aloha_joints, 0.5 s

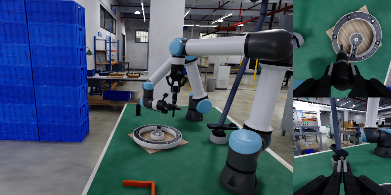R joints 6 21 116 47 54 0, 255 -121 175, -87 49 0, 49 87 0, 2. L joints 44 -5 97 93 91 -45, 299 3 335, 2 -1 -100, 100 1 2, 29. Camera 462 1150 542, 1 -97 -23, -100 -2 3
[0.771, -0.079, 1.685, 1.624, 1.581, -0.794, 0.34, 0.110, 0.367, 2.016, 0.812, 0.942, -0.003, 0.02]

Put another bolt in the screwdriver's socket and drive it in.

[0.974, 0.083, 1.395, 1.496, 1.577, -0.592, 0.00, 0.110, 0.366, 2.017, 0.813, 0.941, -0.003, 0.00]
